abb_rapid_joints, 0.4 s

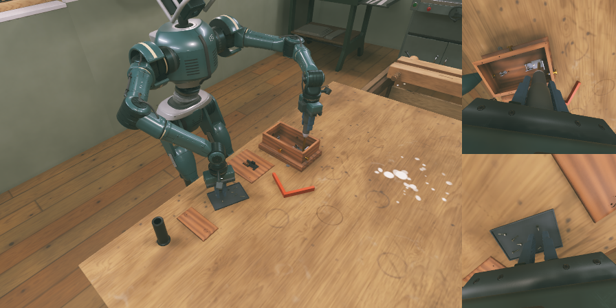R joints 90 43 -126 92 -91 54 77, 462 -258 41, 1 1 -100, -47 -88 -1, 16. L joints 84 29 -87 73 -95 89 -75, 558 167 188, 0 0 -100, 87 -49 0, 35. Torso joints 420. Base. Camera 1064 -765 905, -55 53 -65, 72 70 -5
T_ROB_R: MoveAbsJ [90.2,43.1,-126.1,91.7,-90.9,53.8,76.9], vmax, fine, tool0;
T_ROB_R: g_MoveTo 15.7;
T_ROB_L: MoveAbsJ [83.5,28.6,-86.7,72.6,-95.4,88.9,-75.2], vmax, fine, tool0;
T_ROB_L: g_MoveTo 35.3;
Set_torso [420.2];
Set_base [0.0,0.0,0.0];

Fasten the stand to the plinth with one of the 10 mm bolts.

T_ROB_R: MoveAbsJ [86.7,42.7,-124.2,89.8,-92.9,53.5,76.9], vmax, fine, tool0;
T_ROB_R: g_MoveTo 8.7;
T_ROB_L: MoveAbsJ [82.7,28.6,-87.0,72.4,-95.8,88.0,-75.4], vmax, fine, tool0;
T_ROB_L: g_MoveTo 0.3;
Set_torso [421.5];
Set_base [0.0,-0.2,0.0];
